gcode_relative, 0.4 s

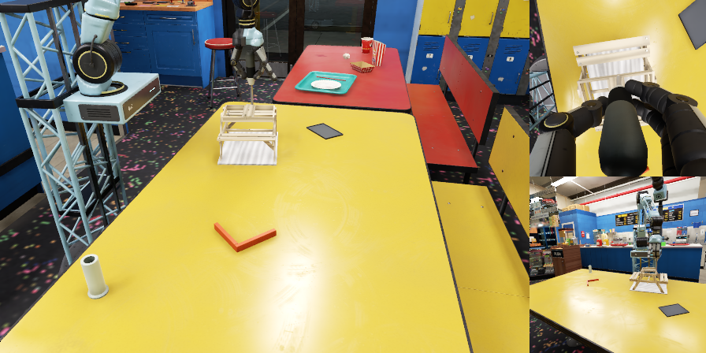R 544 233 293, 2 1 -100, 100 -9 2, 24, tips 0 -22 175, 30 18 177, 0 25 177, -30 105 172. Base. Camera 826 -1326 729, -12 86 -49, 99 14 -1

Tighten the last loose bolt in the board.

G91 G1 X-0.2 Y-1.1 Z5.1 A0.1 B-0.2 C0.0 S9.0
